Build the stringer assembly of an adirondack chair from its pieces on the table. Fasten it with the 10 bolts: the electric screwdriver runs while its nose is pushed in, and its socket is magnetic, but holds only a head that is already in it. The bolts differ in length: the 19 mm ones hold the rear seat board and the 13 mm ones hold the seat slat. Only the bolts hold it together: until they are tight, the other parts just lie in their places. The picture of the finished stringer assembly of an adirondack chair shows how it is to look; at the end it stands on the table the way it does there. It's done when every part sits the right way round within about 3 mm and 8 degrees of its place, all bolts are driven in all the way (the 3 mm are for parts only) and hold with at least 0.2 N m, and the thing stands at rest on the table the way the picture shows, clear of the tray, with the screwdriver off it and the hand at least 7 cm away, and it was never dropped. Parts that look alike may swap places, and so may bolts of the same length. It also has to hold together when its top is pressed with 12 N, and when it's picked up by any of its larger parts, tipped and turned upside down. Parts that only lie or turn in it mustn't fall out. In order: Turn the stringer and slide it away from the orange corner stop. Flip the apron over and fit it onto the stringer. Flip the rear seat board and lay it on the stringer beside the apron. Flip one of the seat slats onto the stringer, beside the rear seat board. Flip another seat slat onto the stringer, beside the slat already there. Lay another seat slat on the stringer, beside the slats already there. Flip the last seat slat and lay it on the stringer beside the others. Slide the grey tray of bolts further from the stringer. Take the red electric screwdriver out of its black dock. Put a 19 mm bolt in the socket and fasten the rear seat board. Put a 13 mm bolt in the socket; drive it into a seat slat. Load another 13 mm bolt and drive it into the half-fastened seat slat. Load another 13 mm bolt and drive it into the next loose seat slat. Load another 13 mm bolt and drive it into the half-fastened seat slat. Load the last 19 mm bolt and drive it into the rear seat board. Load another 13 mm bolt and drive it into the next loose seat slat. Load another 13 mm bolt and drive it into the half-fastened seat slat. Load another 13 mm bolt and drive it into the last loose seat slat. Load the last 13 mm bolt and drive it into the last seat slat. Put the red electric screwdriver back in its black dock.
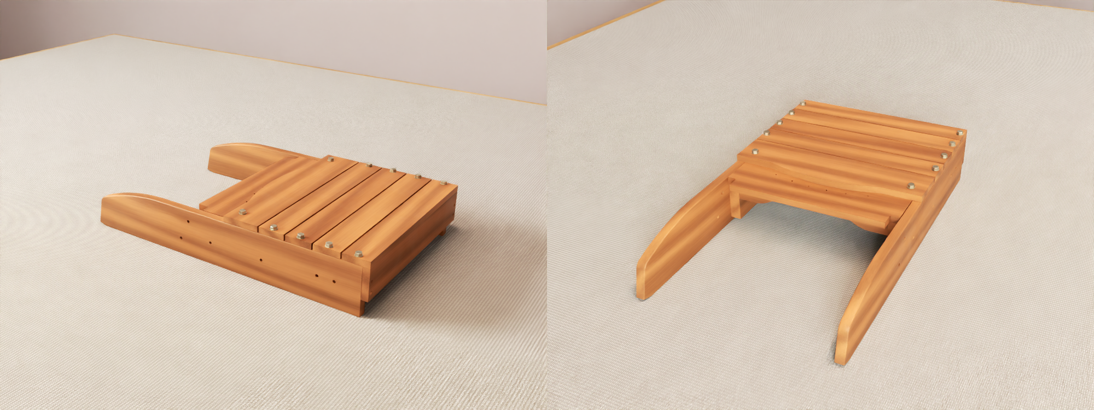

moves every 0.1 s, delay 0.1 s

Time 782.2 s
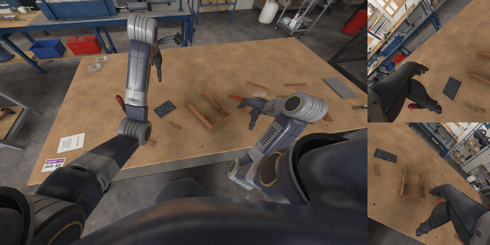C560 R570615327499600500482500598096t515488623i521606624m504606625r487607622l472604602e559628269 L471591375500600500518500402096t515512623i521394624m504394625r487393622l472396602e458595298 E490559

R499499499 L499499499
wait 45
E509496
E527489
E540483
E537484
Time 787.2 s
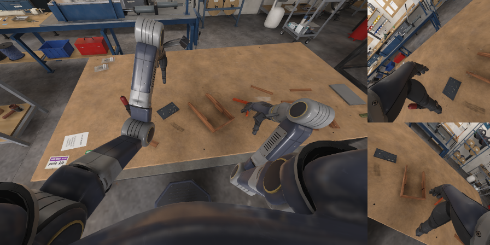C559 R570611325499600500487500599096t515488623i521606624m504606625r487607622l472604602e556625267 L474587377500600500513500401096t515512623i521394624m504394625r487393622l472396602e457592301 E494558

hold
hold
hold
hold
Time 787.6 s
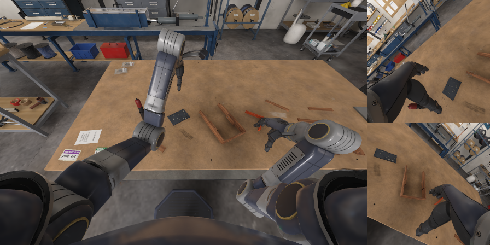C555 R581612314500600500500500600096t515488623i521606624m504606625r487607622l472604602e560626258 L492588378500600500500500400096t515512623i521394624m504394625r487393622l472396602e466593304 E500555

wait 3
R498498500501500500500 L497500497
R495496504503500500500 L492501493501500500500
R490492510506500500500 L484502488503500500500
R484487517508500500500 L475503483504500500500
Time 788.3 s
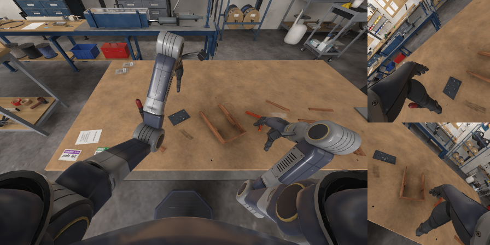C555 R580611315499600503500497600096t515488623i521606624m504606625r487607622l472604602e560626258 L490589376500600501500501400096t515512623i521394624m504394625r487393622l472396602e465594303 E500555

R479483523511500500500 L467504478505500500500
R476481527514500499500 L462505475506500500500
R476481527514500500500 L460506473506500500500
R478482525513500500500 L459506472506500500500
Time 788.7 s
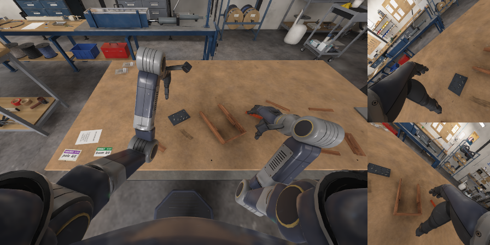C555 R573607325500598520499480598096t515488623i521606624m504606625r487607622l472604602e560629257 L477593365500600510500510400096t515512623i521394624m504394625r487393622l472396602e460607295 E500555

R482485521511500500500 L459505471506500500500
R487490514508500500500 L460505472505500500500
R493494508505500500500 L460506472505500500500
R497497503 L460506472506500500500
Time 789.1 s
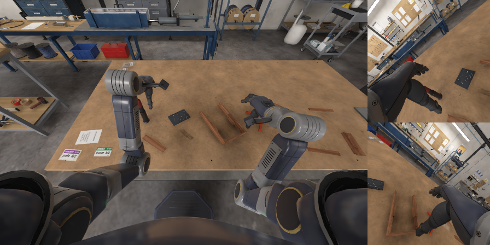C555 R566601334500594534499466594096t515488623i521606624m504606625r487607622l472604602e559629258 L459596353501598519500519402096t515512623i521394624m504394625r487393622l472396602e452617284 E500555

L460506472506500500500
L461507473506500500500
L463506474506500500500
L465505476505500500500
